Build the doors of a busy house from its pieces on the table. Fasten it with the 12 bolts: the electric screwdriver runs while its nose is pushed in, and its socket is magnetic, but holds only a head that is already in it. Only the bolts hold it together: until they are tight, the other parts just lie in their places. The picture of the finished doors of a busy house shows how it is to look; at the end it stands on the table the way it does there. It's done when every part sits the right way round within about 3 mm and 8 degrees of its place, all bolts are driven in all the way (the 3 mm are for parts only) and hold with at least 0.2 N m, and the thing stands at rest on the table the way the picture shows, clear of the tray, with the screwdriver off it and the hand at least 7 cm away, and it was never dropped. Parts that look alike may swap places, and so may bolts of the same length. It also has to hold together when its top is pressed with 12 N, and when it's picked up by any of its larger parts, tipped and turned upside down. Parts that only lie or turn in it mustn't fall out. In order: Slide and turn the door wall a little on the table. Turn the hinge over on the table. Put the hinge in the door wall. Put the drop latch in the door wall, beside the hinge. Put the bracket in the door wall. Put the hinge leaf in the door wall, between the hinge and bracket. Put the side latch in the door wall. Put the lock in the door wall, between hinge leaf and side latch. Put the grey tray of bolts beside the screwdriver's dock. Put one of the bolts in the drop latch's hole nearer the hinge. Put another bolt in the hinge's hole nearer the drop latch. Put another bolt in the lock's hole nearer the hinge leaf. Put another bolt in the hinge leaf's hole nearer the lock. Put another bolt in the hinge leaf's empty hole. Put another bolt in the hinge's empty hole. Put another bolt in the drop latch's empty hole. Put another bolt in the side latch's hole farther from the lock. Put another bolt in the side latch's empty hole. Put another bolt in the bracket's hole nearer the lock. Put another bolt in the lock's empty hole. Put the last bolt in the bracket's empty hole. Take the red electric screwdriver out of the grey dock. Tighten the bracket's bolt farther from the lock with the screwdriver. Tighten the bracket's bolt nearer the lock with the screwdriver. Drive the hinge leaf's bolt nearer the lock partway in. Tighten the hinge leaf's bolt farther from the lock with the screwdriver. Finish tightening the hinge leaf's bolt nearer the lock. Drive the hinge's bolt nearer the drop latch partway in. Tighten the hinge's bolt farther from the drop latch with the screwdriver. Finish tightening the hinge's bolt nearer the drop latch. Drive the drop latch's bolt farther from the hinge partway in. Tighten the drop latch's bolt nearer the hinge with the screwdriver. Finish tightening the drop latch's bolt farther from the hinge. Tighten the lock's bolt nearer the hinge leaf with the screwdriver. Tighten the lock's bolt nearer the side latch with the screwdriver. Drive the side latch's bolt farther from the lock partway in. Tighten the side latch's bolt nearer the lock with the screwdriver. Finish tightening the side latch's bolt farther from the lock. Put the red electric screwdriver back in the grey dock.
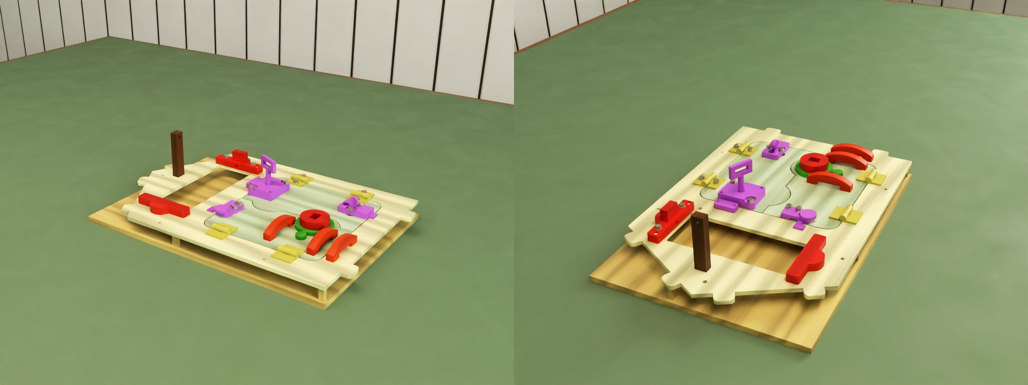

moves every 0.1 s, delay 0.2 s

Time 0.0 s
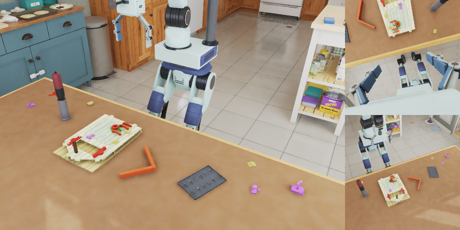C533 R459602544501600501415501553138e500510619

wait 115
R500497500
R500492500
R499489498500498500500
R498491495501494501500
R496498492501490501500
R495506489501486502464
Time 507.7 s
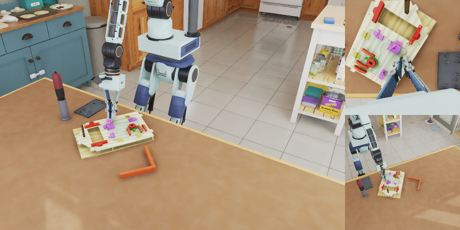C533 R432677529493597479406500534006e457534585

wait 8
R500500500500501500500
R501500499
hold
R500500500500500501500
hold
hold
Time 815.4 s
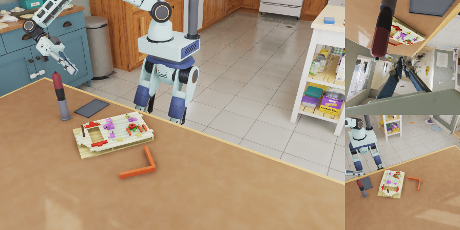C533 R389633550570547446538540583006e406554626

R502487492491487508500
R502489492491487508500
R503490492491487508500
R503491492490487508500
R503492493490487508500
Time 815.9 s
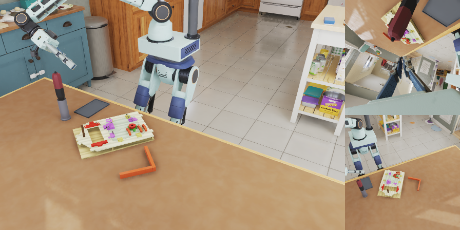C533 R390625546574550456509558581006e407555622

R503492493490487508500
R502492491490487508500
R502494492490487507500
R503495492489487507500
R503496492489487507500
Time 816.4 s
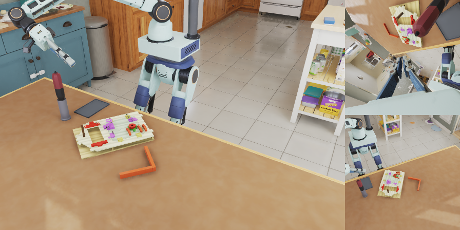C533 R391620541577554466477573565006e407559616

R502496492490487508500
R502497492490487507500
R502498492490487507500
R502499493490487507500
R503499492489487507500
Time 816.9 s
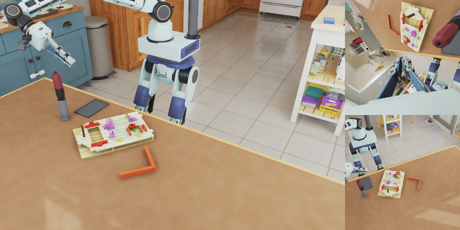C533 R393618537577558473456579543006e408562612

R502499492489487507500
R502499493490487508500
R502501493490487508500
R503502493490487507500
R503503493490486507500
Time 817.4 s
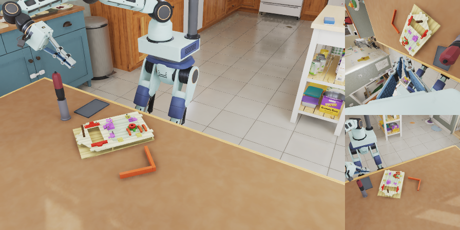C533 R394618533573565480436576510006e410565606

R503503493490486507500
R503504493491487507500
R502505493491487508500
R503505493490486508500
R504505493490486507500
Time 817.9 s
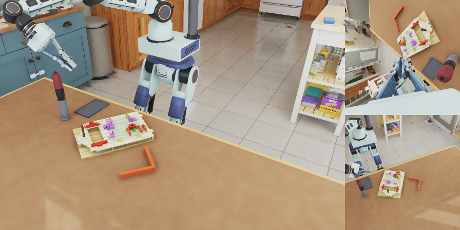C533 R396619529569570485428567482006e412567602

R503506492491486507500
R502508493492486508500
R503508493492486508500
R503508493491486508500
R502510493492486508500
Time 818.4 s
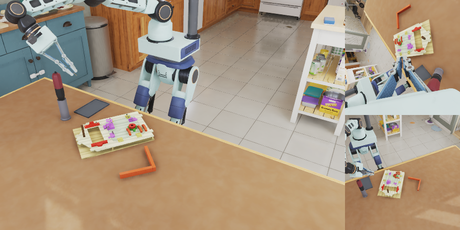C533 R398623526562578490429551452006e415566598

R503511494493485508500
R503511493492485508500
R503512493492486508500
R502514494493486508500
R503516494494485508500
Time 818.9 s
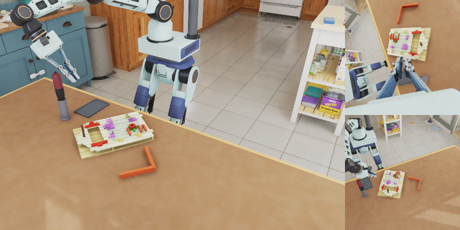C533 R400629522553585494440532426006e417563596

R503518494494485508500
R503520495494485508500
R502522495494485509500
R502525494494485509500
R503530495495485508500
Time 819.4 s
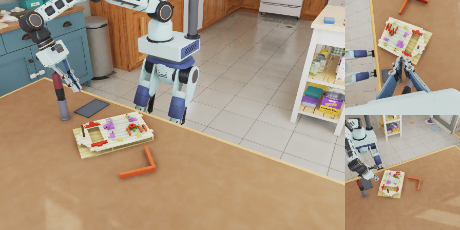C533 R401639519541591497461514409006e420560595

R502537496496486508500
R502544497496487508500
R502543497497490506500
R501536498498494504500
R501528498499497502500
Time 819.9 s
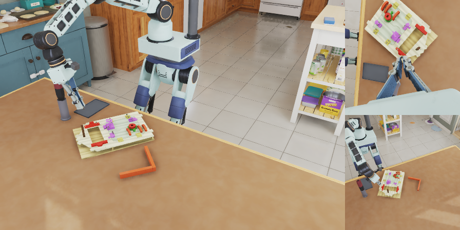C533 R403659517528596498486502401006e421561593

R500521499499498501500
R500515499
R500511499500500501500
R501508499
hold
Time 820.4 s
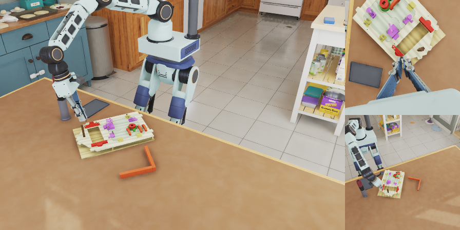C533 R403672516525597498491500400006e420568590

R500500500
hold
R500500500
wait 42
R500501500
R500504500
R500505500
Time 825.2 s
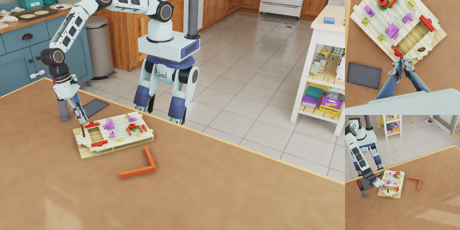C533 R403673516525597498491500400006e420569590

R500505500
R500503500
R500502500
hold
R500501500
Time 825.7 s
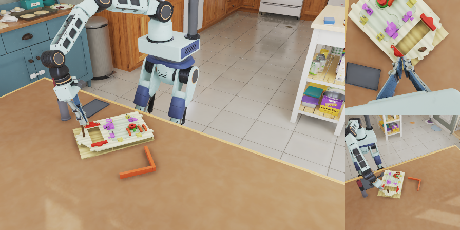C533 R403675516525597498491500400006e420570590

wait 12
R500501500
R500504500
R500505500
hold
hold
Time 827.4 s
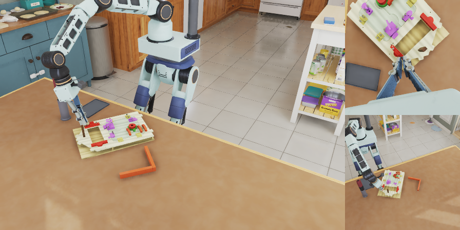C533 R403676516525597498491500400006e420571589

hold
hold
hold
hold
hold
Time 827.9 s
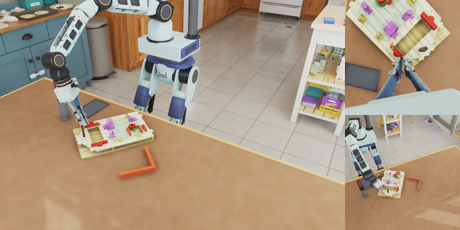C533 R403677516525597498491500400006e420571589

hold
hold
hold
hold
hold
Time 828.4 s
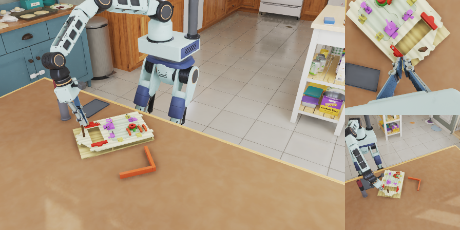C533 R403677516525597498491500400006e420571589

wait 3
R500502500
R500503500
R500503500
R500502500
hold
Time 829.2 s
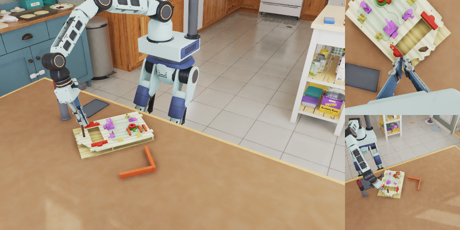C533 R403678516525597498491500400006e420572589

hold
hold
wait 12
R500500500500500500504
hold
R500498500
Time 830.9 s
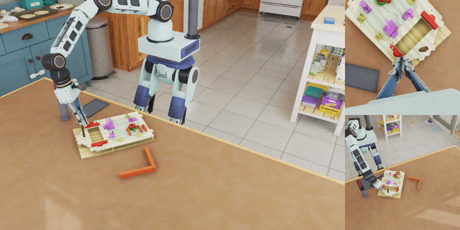C533 R403678516525597498491500400006e420572589

R501495500
R500492501
R499491501
R499492500500500500514
R500494499
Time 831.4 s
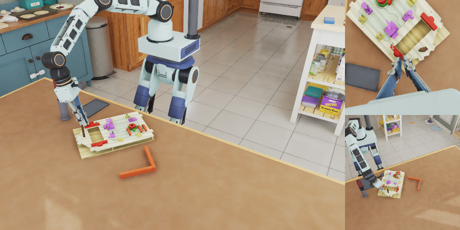C533 R403676516525597498491500400010e420570590

R500496500
hold
hold
hold
hold
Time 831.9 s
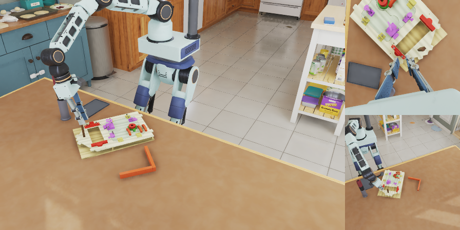C533 R403673516525597498491500400024e420569590

hold
hold
hold
hold
hold
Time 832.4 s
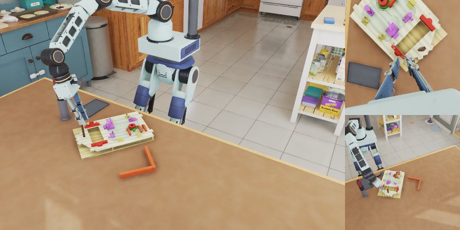C533 R403673516525597498491500400024e420569590

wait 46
R500496499
R499490499500500500540
R499482500500501500540
R499475500500501500538
R496465502501504500500
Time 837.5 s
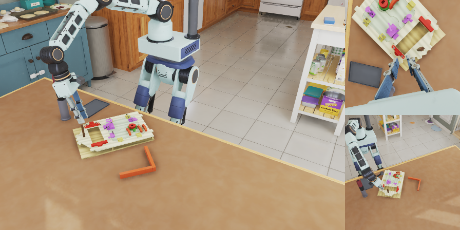C533 R403669516525597498490500400043e420566591

R493457506503509501500
R490455510504513502500
R490459513504515502500
R488465513504517502500
R486470513504518502500
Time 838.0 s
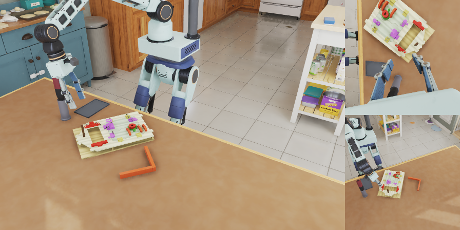C533 R400649519522598498475504403066e423556594

R487474512505517502500
R487477512505517503500
R488480512504517503500
R486482512503518503500
R486484513503518503500
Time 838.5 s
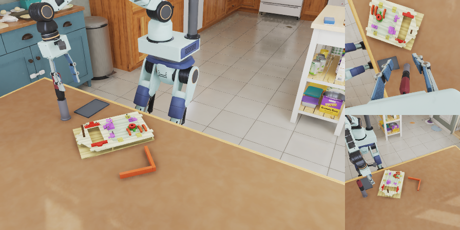C533 R392634526516599499444508417066e427546599

R487485513503517503500
R488485513503517503500
R488487513502517503500
R487488513502518503500
R487489513502518503500
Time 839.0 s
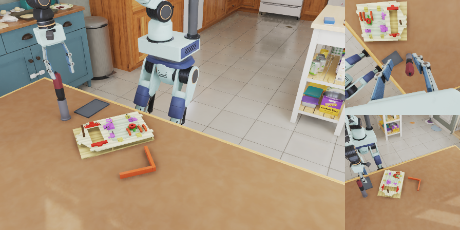C533 R384625533509600499417508444066e430538603

R486490512502517503500
R487492512502517503500
R489493510501515502500
R492495508501512502500
R493497506501509502500
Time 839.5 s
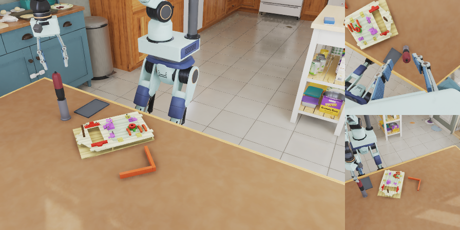C533 R378620539505600500404505472066e432535605

R494498504500507502500
R495498504500505501500
R497498503500503501500
R498499501500502500500
hold
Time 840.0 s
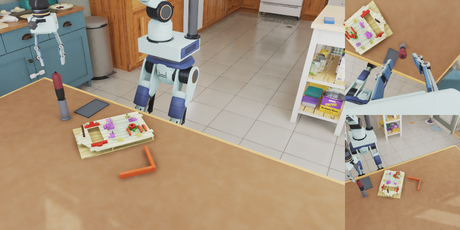C533 R374618542502600500401502486066e433534606

hold
hold
R501500500
hold
R500500500
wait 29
R500502500501499500500
R500506500501497500500
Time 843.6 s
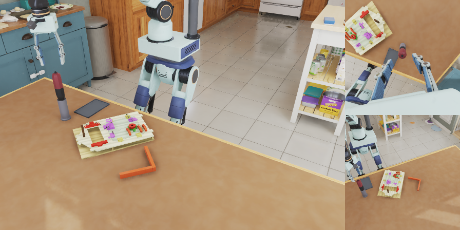C533 R374618542502600500401502487066e433534606

R500513500500495501500
R501519501500494501500
R502524501500494500500
R502531501
R501534500
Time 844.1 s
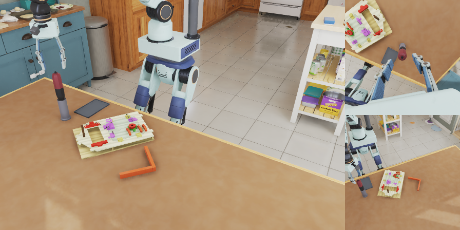C533 R375626542501600501402502478066e432535606

R500535499
R500533499
R501528501
R501521501
R500514501
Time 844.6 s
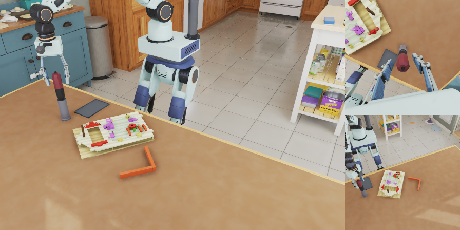C533 R375643542502600501403502478066e429539603

R499512500
R499512500
R500509499
hold
R500500500
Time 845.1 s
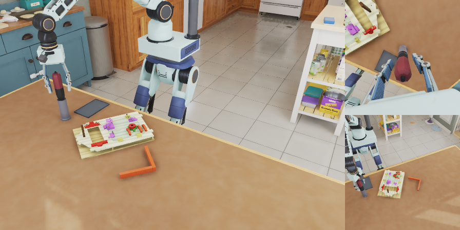C533 R375651542502600501403502478066e427543602

R500500501500500500460
R500500500500500500460
R500500500500500500460
R500500500500500500460
R501500500500500500463
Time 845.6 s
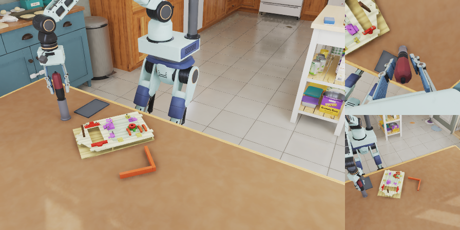C533 R375651542501600501403502478043e427543602

hold
hold
hold
hold
hold
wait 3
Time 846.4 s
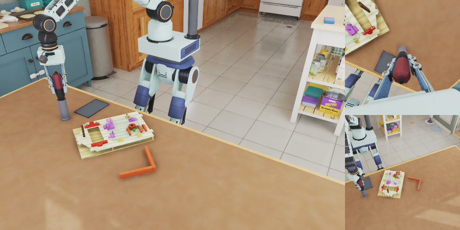C533 R375651542501600501403501478034e427543602

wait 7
R501498500
R501492500e498493500
R501482500e498483500
R500474500e499475500
R500471500e500473500
R500473500e500474500
R500477500e499478499
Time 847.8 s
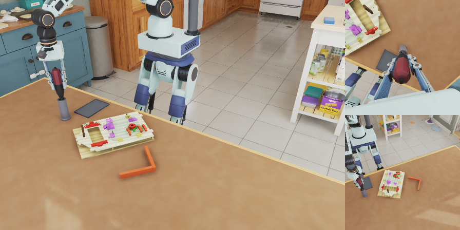C533 R375644542501600501403502478034e427534602

R500486500
hold
hold
hold
hold
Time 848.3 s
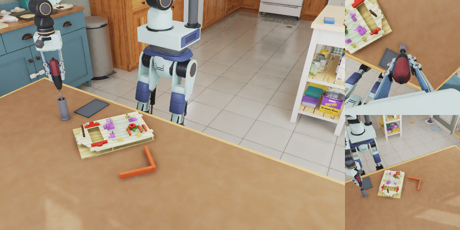C533 R375636542501600501403502478034e427528602

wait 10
R500496500
R500492500
R500487501
R500483501
R501479501
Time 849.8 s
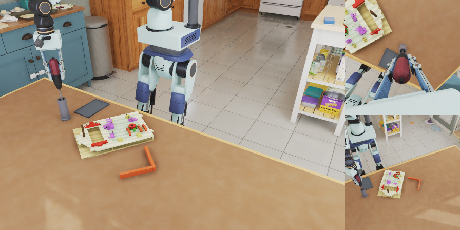C533 R375635542501600501403501478034e427527602

R500475500
R500473500
R500477500
R500485500
R500493500
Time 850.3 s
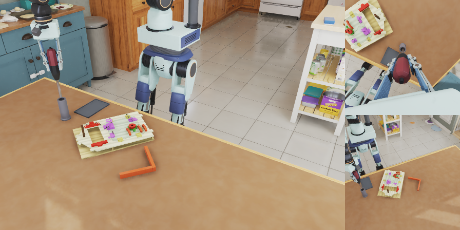C533 R375623543501600501403501478034e430523605

hold
hold
hold
hold
hold
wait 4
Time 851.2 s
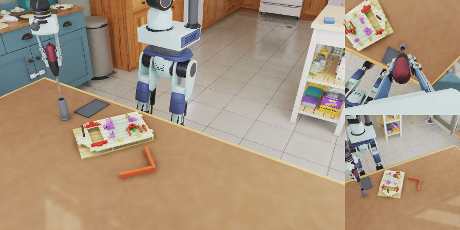C533 R375620542501600501403501478034e430522605

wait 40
R503499498500501500500
R506501494500502500500
R511503488500504500500
R516504482500506500500
R523507475500508499500
R530511469500510499500
R533514467500511500500
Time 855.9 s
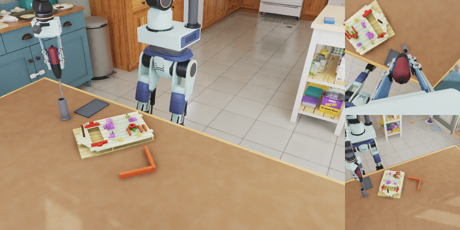C533 R379621538501600501401502483034e432523602

R533515467500510500500
R532516469500510499500
R530519471500510499500
R523519476500508500500
R517518483500505500500
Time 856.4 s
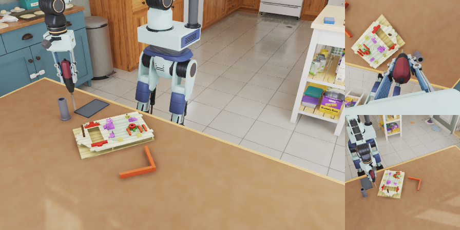C533 R398631519503600502400503505034e439531588

R510515490499503500500
R505513494499502500500
R503510497
R501507499
R501504501
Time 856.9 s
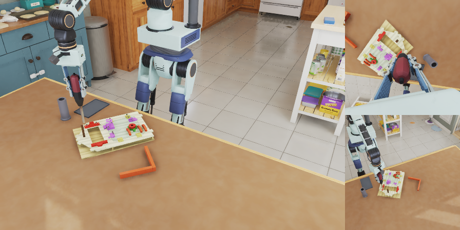C533 R405641511503600501401503513034e441536583

hold
hold
hold
hold
hold
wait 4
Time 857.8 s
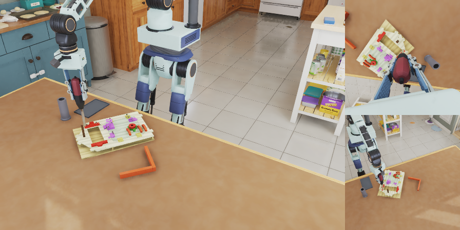C533 R405642511503600501401503513034e441536583

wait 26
R500496500
R500492500
R500488502
R502485506
R503489508
R502500507
R501509505
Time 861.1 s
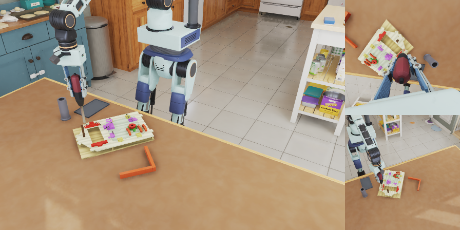C533 R406638513503600501401503513034e442532585

R500510502
R500505500500501500500
hold
R500499500500500500500
hold
